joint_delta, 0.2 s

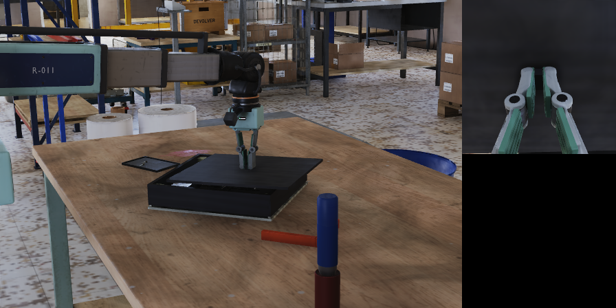R joints -19 84 132 132 -2 -85 -27, 729 225 111, -1 -4 -100, -72 70 -2, 7. Torso joints 685. Base. Camera 16 -1396 583, 37 90 -25, 92 -39 -2

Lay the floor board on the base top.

R486498501501499506509493
